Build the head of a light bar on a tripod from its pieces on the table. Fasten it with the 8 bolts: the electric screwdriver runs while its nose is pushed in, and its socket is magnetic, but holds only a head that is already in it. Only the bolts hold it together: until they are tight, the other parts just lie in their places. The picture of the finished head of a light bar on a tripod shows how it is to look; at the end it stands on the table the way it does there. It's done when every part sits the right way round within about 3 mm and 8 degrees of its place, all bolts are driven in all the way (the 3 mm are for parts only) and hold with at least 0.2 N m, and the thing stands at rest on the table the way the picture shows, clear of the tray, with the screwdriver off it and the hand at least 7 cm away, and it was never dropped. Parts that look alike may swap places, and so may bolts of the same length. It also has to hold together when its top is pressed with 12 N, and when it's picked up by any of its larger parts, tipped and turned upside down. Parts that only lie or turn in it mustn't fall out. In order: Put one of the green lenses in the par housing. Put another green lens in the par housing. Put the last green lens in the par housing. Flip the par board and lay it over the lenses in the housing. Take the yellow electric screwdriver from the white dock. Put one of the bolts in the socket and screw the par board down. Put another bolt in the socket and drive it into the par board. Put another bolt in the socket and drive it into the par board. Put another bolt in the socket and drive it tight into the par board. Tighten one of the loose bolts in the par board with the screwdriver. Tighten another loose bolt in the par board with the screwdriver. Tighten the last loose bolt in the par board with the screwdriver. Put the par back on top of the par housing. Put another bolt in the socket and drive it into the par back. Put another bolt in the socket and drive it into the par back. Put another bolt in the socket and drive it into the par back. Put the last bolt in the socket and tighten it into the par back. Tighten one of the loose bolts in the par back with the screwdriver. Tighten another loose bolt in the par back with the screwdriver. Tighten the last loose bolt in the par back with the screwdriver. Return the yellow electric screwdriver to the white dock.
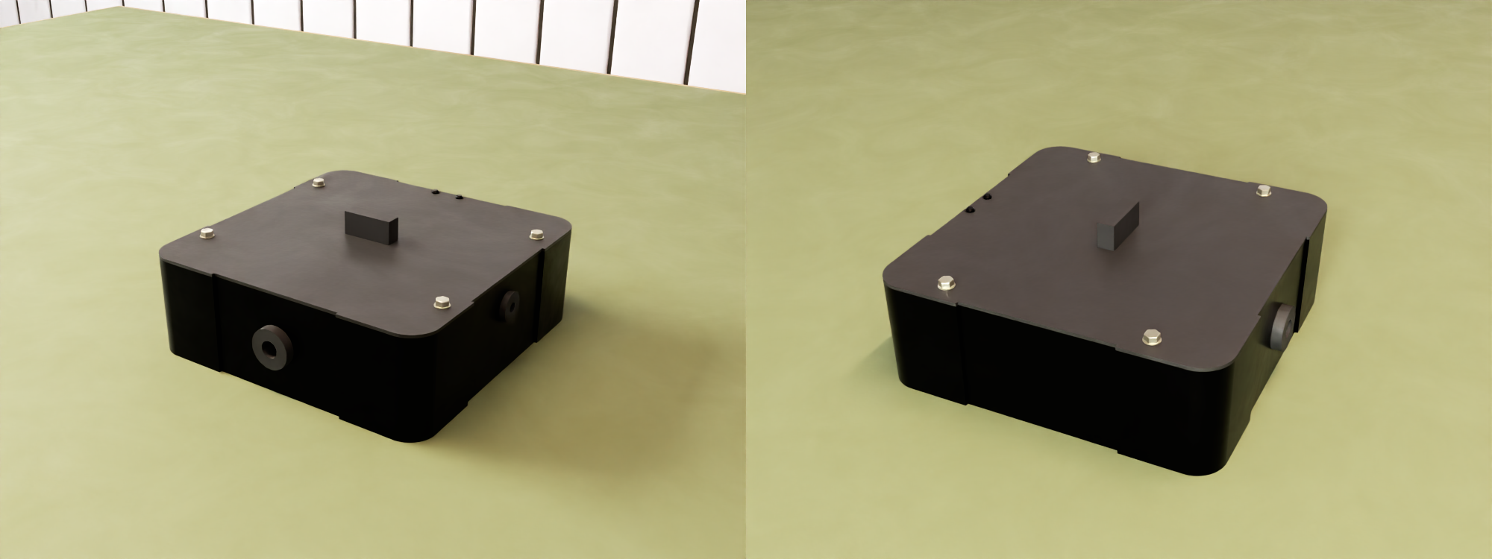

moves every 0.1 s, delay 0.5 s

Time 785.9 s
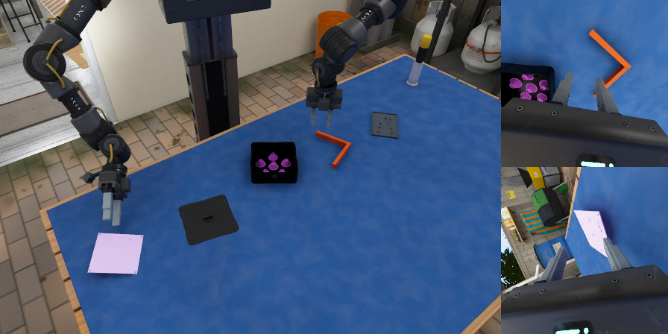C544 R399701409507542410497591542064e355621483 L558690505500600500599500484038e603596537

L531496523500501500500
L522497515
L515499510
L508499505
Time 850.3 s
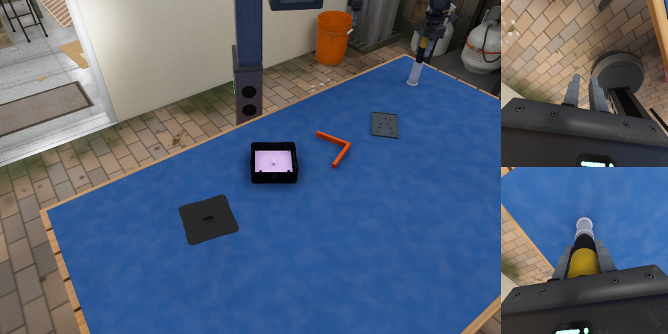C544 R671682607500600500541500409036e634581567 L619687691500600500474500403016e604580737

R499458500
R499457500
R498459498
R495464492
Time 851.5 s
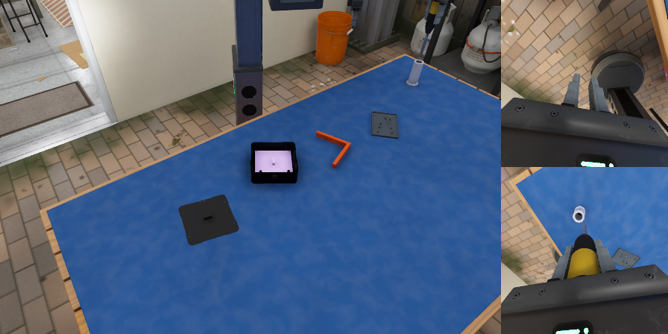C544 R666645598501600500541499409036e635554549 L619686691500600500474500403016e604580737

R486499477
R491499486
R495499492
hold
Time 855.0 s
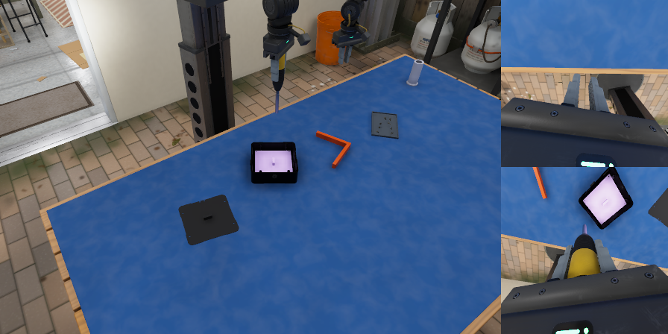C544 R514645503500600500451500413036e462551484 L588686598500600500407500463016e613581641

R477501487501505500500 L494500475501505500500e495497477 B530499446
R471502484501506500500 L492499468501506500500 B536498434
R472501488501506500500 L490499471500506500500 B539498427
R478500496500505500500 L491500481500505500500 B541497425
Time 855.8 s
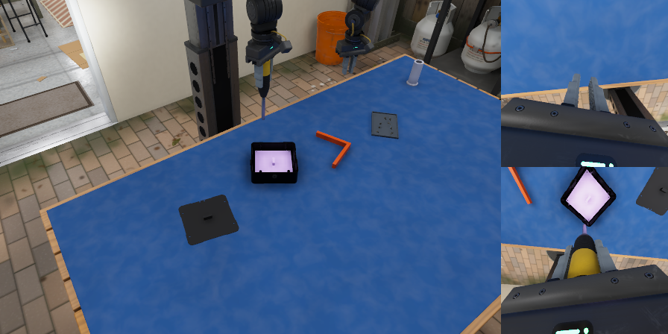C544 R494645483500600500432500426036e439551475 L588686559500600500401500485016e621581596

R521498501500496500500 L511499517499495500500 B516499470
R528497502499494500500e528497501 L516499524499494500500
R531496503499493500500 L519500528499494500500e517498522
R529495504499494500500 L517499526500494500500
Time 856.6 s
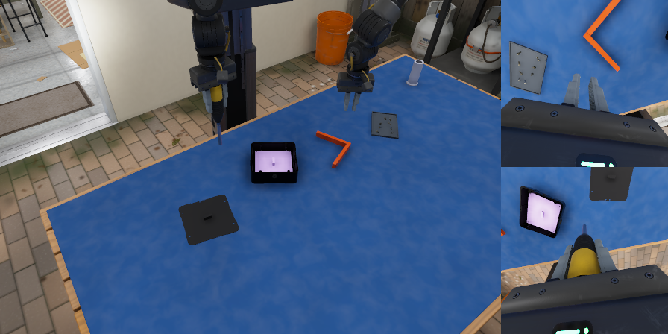C544 R477646464500600500420500440036e422551470 L584687522500600500400500504016e625581549

hold
hold
hold
hold
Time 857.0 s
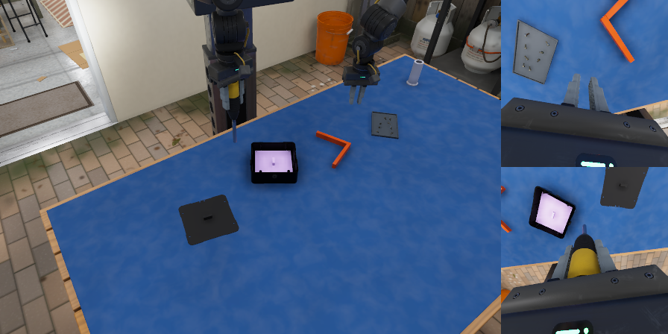C544 R483645465500600500423500437036e428550470 L587687526500600500400500500016e628580554

hold
hold
hold
hold
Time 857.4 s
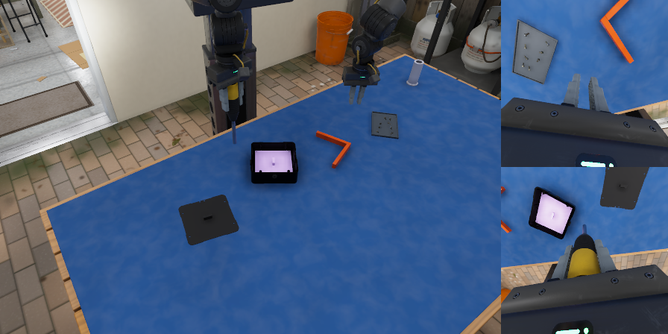C544 R483645465500600500423500437036e428550470 L587686527500600500400500499016e628580554

hold
hold
hold
hold
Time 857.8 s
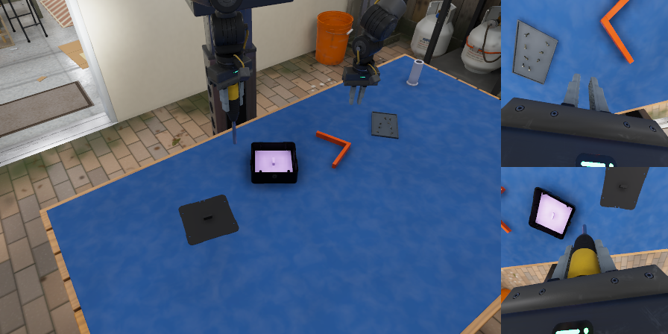C544 R483645465500600500423500437036e428550470 L587686526500600500400500499016e628580554

hold
hold
hold
hold
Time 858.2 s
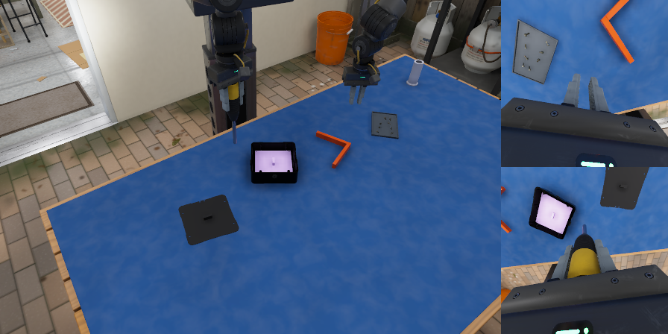C544 R483645465500600500423500437036e428550470 L587686527500600500400500499016e628580554

hold
hold
hold
hold
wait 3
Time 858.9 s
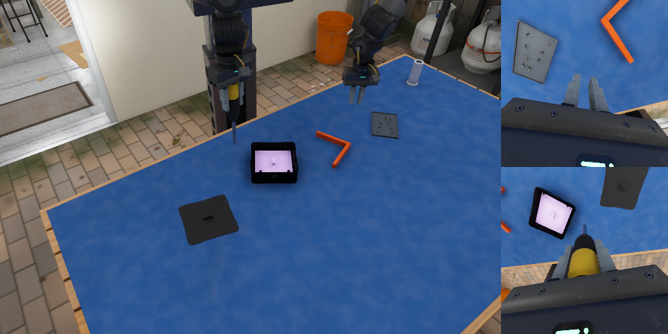C544 R483645465500600500423500437036e428550470 L587686527500600500400500499016e628580554

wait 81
R501498501 L501501501500501500500
R502497502 L505503502500503500500
R506496505 L511507503500505500500
R512497509 L519512506500509500500e510513519
R519500515 L527517509500514500500
R526503521 L537523512500519500500
R532505526 L542527513499522500497e512513528
R535508528 L543529513499522500507
R538511530 L541529513500521500504e507516523
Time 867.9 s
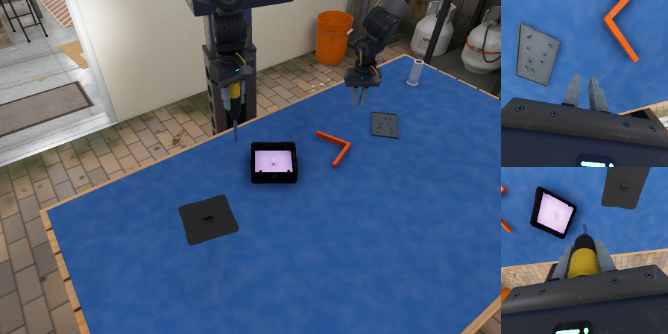C544 R486644466500600500423500437036e430550470 L591689528500600500400500507016e630582557

R539511531 L534525510500518500500
R539512530 L525520508499513500500e502512513
R539511530 L516514505499509499500
R537511530 L509508503500505499500
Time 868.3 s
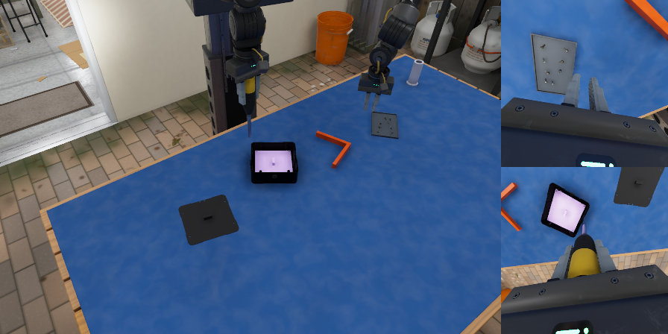C544 R498647476500600499423500437036e443552471 L607700533500600500406500535015e635588568

R535510529 L503503501
R533510527 L500500500500501500503
R529507522
R523505518
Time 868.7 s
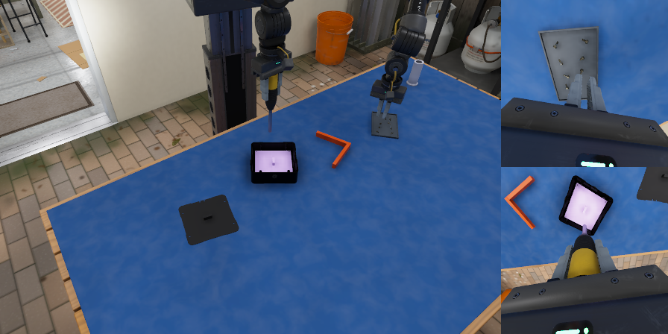C544 R515652488500600500423500437036e461557475 L619709536500600500416500554010e636593574

R515503512 L500500501500499500496
R509501507
L499499500
hold
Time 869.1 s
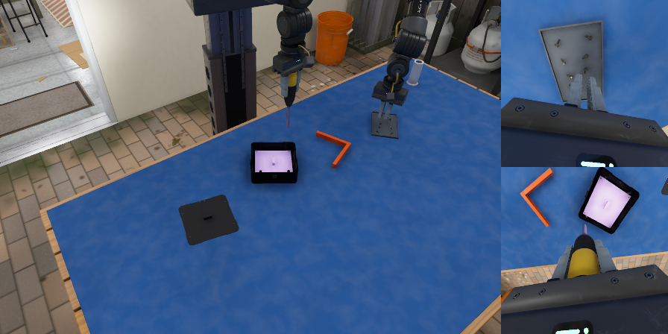C544 R528657499500600500423500437036e476562482 L620710536500600500417500556014e636593573

R499499500501500500500
hold
hold
hold
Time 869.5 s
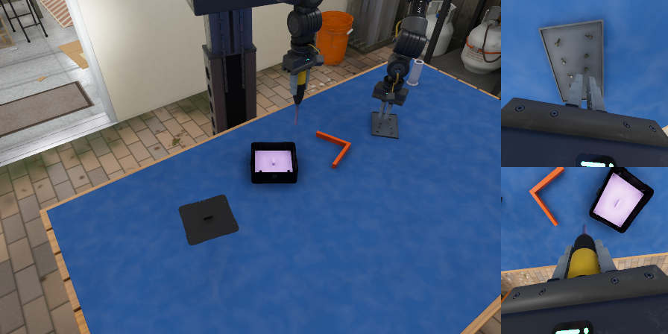C544 R533658503500600500423500437036e481563485 L620710536500600500416500555009e636594574

hold
hold
hold
hold
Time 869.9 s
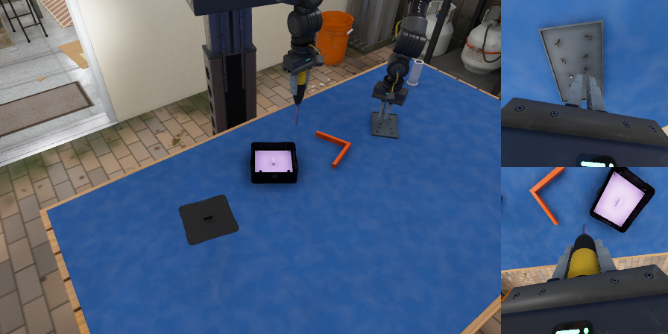C544 R533658503500600500423500437036e480564485 L620710536500600500416500555009e636593574

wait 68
L500502501
L500506501499500500503
L500510501499500500503
L500511501500500499503
L500510501500500500496
L500507500
L500504501
L500502501
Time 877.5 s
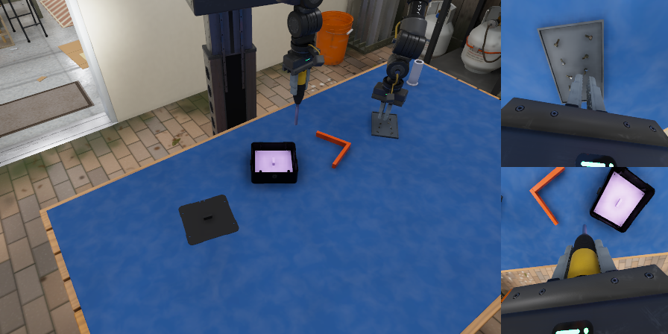C544 R533658503500600500423500437036e480564485 L620712536500600499416500555012e635595574

hold
L500500500
hold
hold
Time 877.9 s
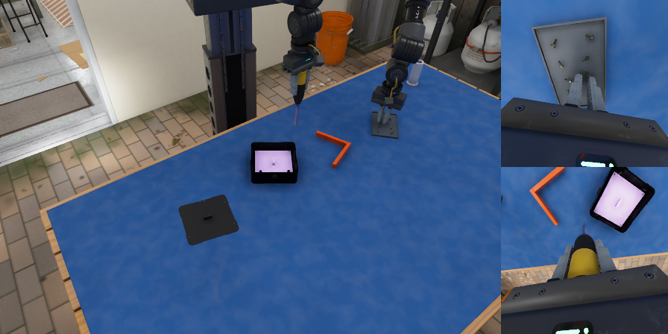C544 R533658503500600500423500437036e480564485 L620715536500600499416500555007e634597573

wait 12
L500501500
L499501500500500499500
L499501500
hold
L499500500500500500493
hold
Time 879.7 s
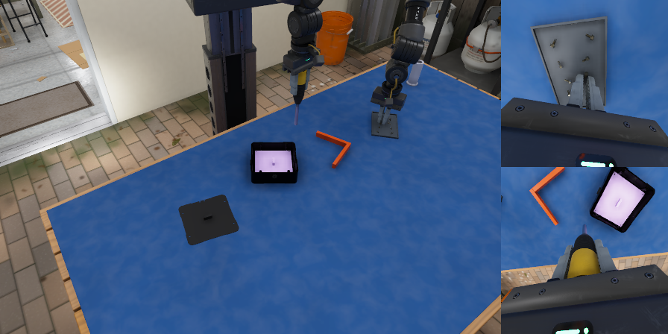C544 R533658503500600500423500437036e480564485 L620716537500600499416500555007e634598573

hold
hold
hold
hold
hold
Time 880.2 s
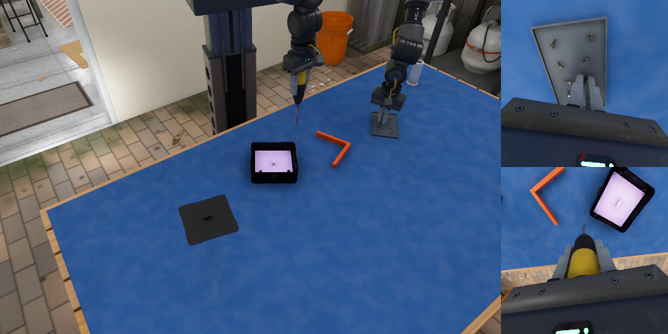C544 R533658503500600500423500437036e480564485 L620716537501600499416501555007e634598572

hold
hold
hold
hold
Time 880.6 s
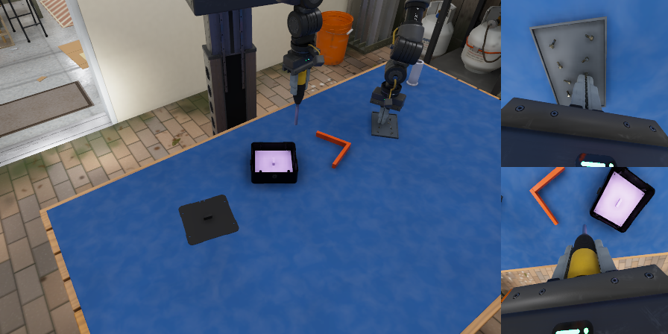C544 R533658503500600500423500437036e480564485 L620716536501600499416501555002e634598572

hold
hold
hold
hold
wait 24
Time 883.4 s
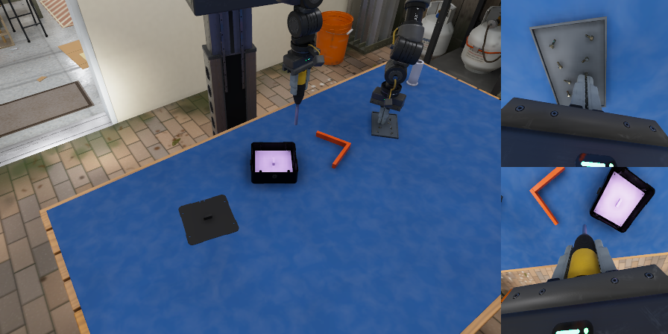C544 R533658503500600500423500437036e480564485 L620716536501600499416501555002e634598572

hold
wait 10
L500499500
L500497500
L498493500499500501500
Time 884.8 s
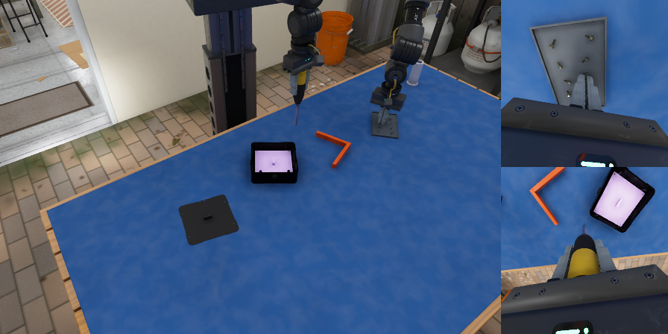C544 R533658503500600500423500437036e480564485 L620716536501600499416501555002e634598572

L493488498497500502500
L486483494494499503500
L476479490491499504500
L467479486487499506500
L457482482483498508500
L451485479480498510500
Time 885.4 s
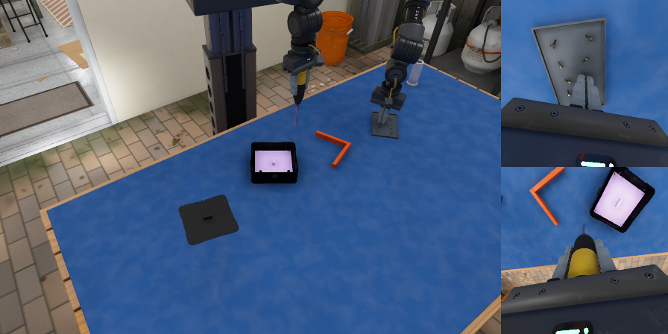C544 R533658503500600500423500437036e480564485 L619714536500600498416501555002e635596574

L446488477479498512500
L444491476478498512500e498520512
Re502496502 L442493476477498512500
L442495477477498512500
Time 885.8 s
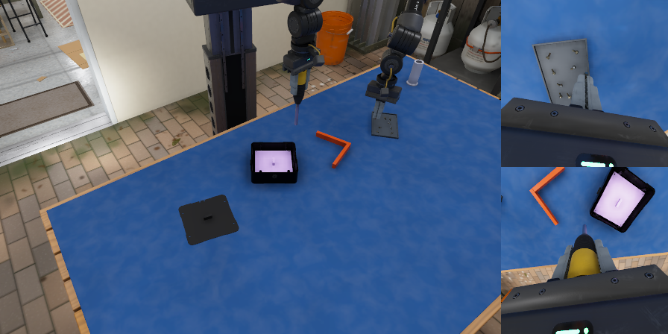C544 R533658503500600500423500437036e480564485 L608706532493598484415503553002e638594581

L444495478477498513500
L446495478477498513500
L446495478477498513500
L445495478477498512500e469552494
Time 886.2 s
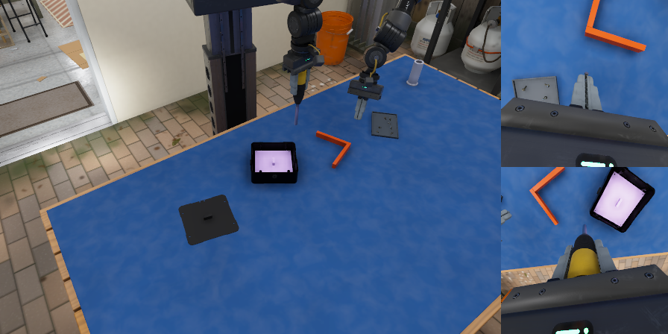C544 R533658503500600500423500437036e481563485 L583701521478585452413505549002e637602586

L447495480477498512500
L451495482479499511500
L457496485482499510500
L467497489487499507500
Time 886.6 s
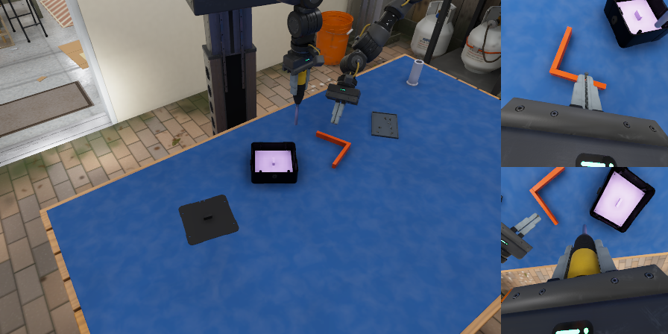C544 R533658503500600500423500437036e481563485 L563699513467564431411503546002e629619586

L478499493491500505500
L487499496495500503500
hold
hold
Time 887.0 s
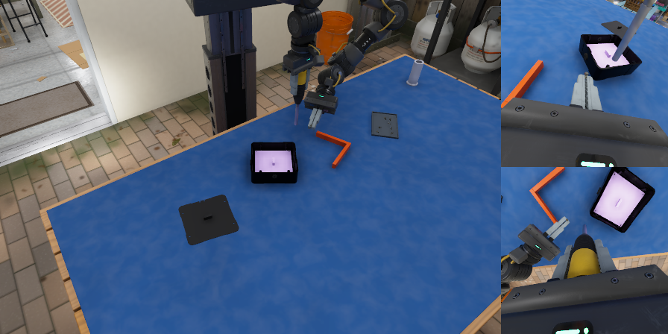C544 R533658503500600500423500437036e481563485 L541697504460532414410501543002e615638584

hold
hold
hold
hold
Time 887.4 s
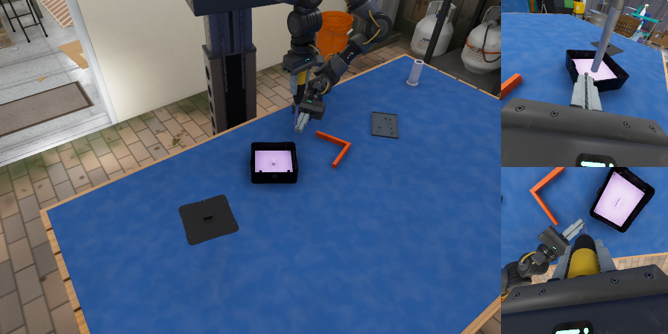C544 R533658503500600500423500437036e481563485 L534696502459523412409500542002e608644583

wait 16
R500499498
R501500496501500499500
R501501495502500498500
R500503495502500498500
R500503497502500499500 L499499500
R500503499
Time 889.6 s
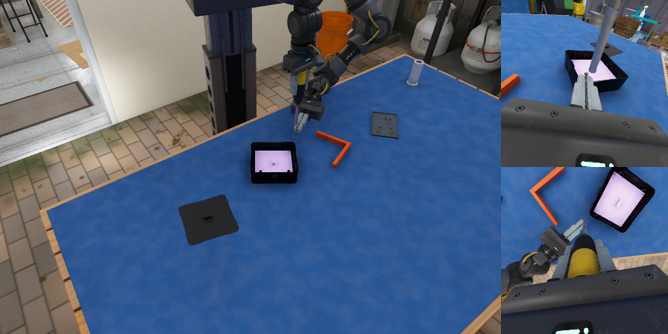C544 R533658503500600500423500437036e481563485 L534696502459523412409500542002e608644583

R500503501
R500504501
R500504500
R500504500 L500498500
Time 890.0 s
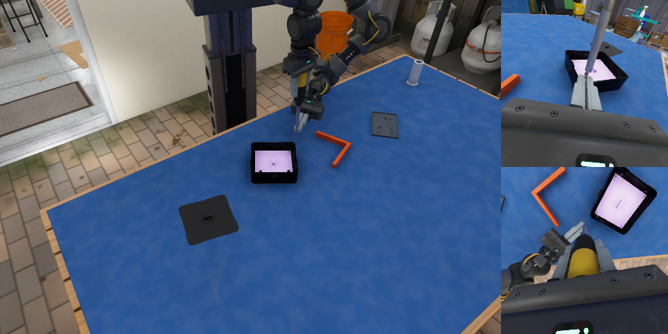C544 R533659500502600503423504437036e479564483 L534696502459523412409500542002e608644583

R498505497502500498500
R496505494505500497500
R495504491507500496500
R495504491507500496500
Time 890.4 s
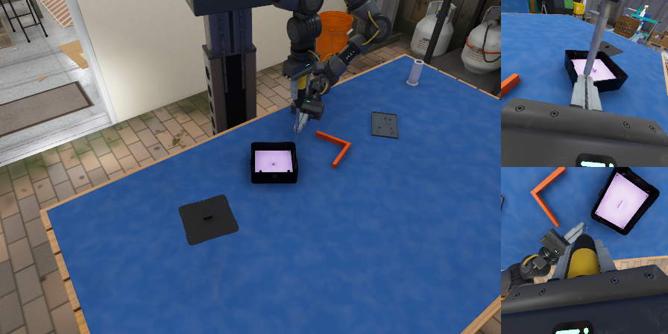C544 R534661501502600504423504437036e479566484 L534697502459523412409500542002e608644583

R495504491508500496500
R496504492507500496500
R498503495505500497500
R499502499501500499500
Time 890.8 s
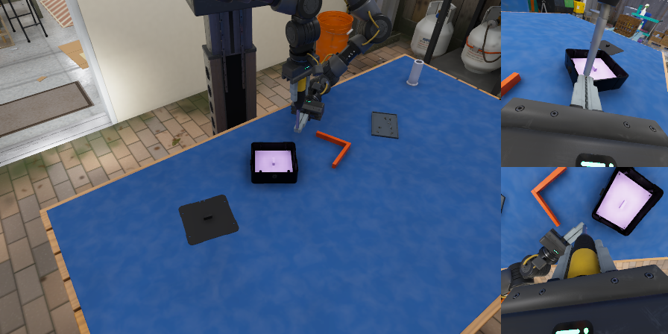C544 R533662499505599509423509437036e474568480 L534697502459524412409500542002e608644583

R500499501
R500496501
hold
R500499500500500500500
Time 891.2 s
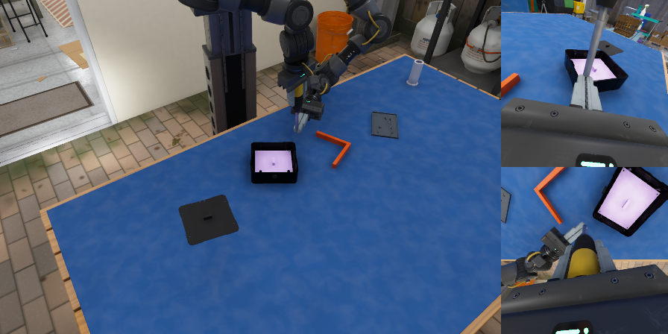C544 R531663495510597520424520439036e467571476 L534697502459523412409500542001e608644583

hold
R500499500
R500499501
hold
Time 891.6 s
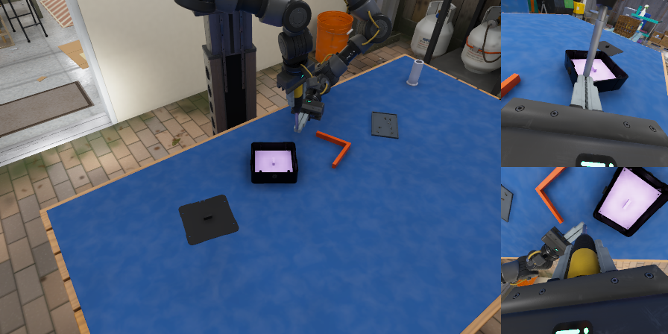C544 R531662495510597520424520439036e467570476 L534696502459523412409500542002e608644583

hold
hold
hold
hold
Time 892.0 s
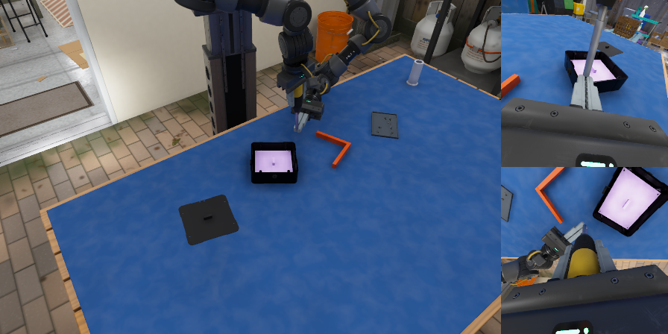C544 R531662495510597520424520439036e467570477 L534696502459523412409500542002e608644583

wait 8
L500500500500500500514
L500500500500500500508
hold
L499500500
R499498500 L500500501
R499496500 L501499503
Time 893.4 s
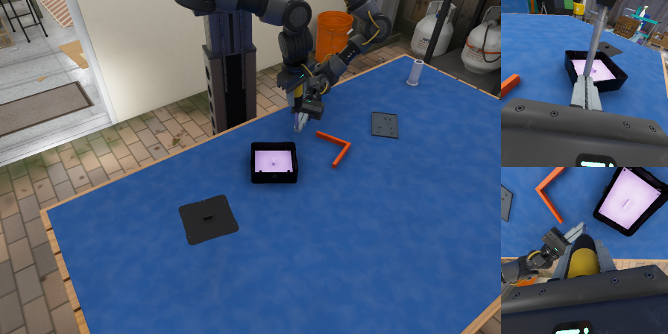C544 R531662495510597520424520438036e467570477 L534696502459523412409500542002e608644583

R499493499 L503499507
R497491498 L505498512
R491491497498500501500 L508497515502499503500e509494508
R482492498496500502500 L511497516505498506500
R470496497494500503500 L515499514510496511500
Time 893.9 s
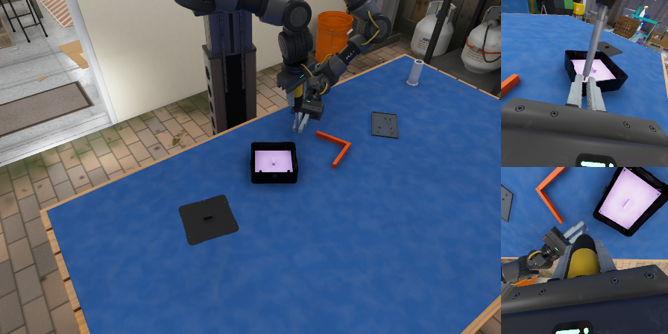C544 R531662495510597520424521439036e467570476 L534696502459523412409500542009e609644584

R459502496492500504500 L518502511515494517500
R453507495491500505500 L520504507519492521500
R452511496491500505500e480496493 L522504505521490524500
R459516498493500504500 L524504505522488525500
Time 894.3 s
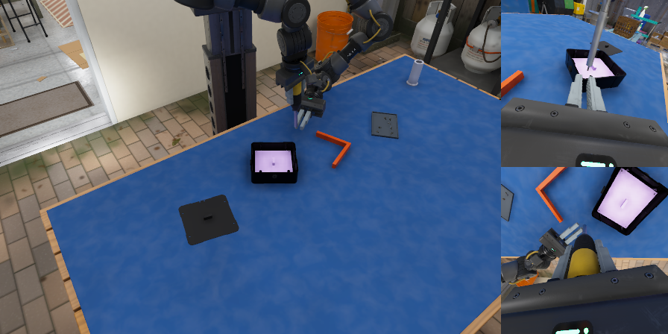C544 R527658494509598517424518438036e464566475 L538695508459524412409495541009e612642587

R471520499495500503500 L524504506522486525500
R482523499497500502500 L524505506523485524500e517482505
R491521499 L524504506522485523500
R495519499 L525503506522483523500
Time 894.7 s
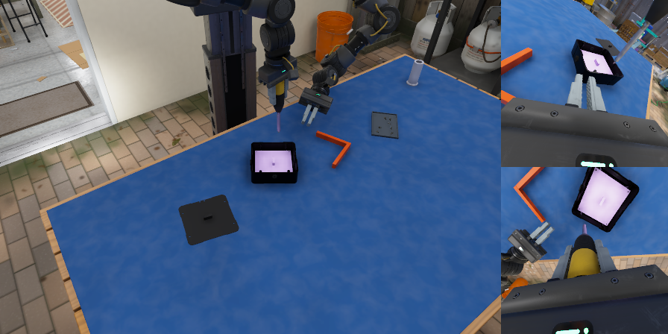C544 R512660492503600506423507437036e455565472 L545697511460533414410466528009e619636592

R498512500 L524502507522482523500
R499506501 L523502506521481522500
L524502506521480521500
L524502506521479520500
